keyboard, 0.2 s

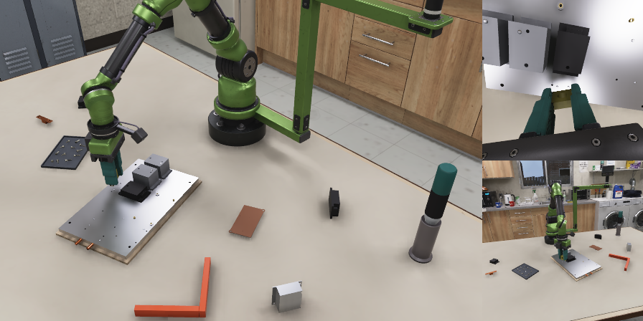R -310 702 900, -1 100 0, -11 0 -99, 26. Camera 757, 0 59 81, 100 0 0

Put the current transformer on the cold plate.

> r2 q8 x26
